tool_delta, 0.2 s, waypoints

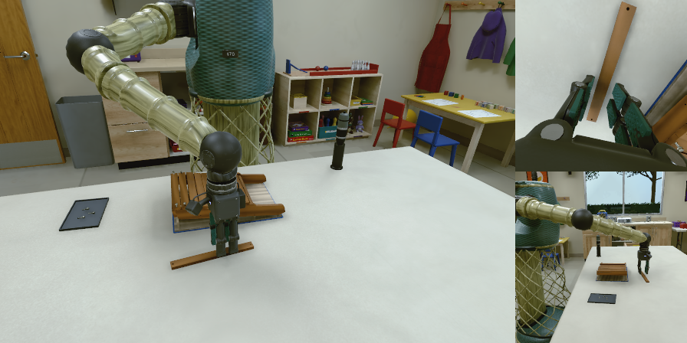R -71 482 588, 0 100 0, -38 0 93, 34. Base. Camera 517, 1 45 89, 100 -2 0

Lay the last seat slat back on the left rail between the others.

R500500509 B500500500
